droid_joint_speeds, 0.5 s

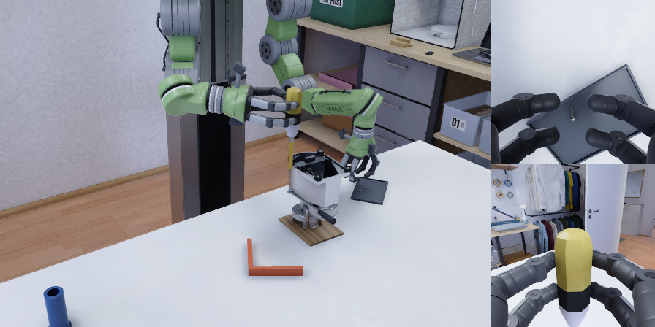R joints 30 -11 90 33 111 -96 52, 628 -228 1173, 67 74 -7, 74 -67 0, 26, tips 18 -20 145, 18 22 146, -18 21 146, -18 -21 145. L joints -1 -16 51 72 52 -138 -35, 458 197 799, -2 2 -100, -4 100 2, 23, tips 18 20 131, 18 -20 131, -18 -20 131, -18 20 130. Torso joints 688. Base. Camera 1478 -949 1597, -73 51 -45, 57 82 1

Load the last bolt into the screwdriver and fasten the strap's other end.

[0.00, 0.00, 0.00, 0.00, 0.00, 0.00, 0.00, 0.91, 0.000, -0.001, 0.003, 0.000, 0.000, 0.000, 0.000, 0.000, 0.000, 0.000, 0.000, 0.000, 0.00, -0.05, 0.03, 0.03, -0.03, 0.06, 0.17, 0.81, 0.000, 0.000, 0.000, 0.000, 0.000, 0.000, 0.000, 0.000, 0.000, 0.000, 0.000, 0.000, 0.000, 0.000, 0.000, 0.000]
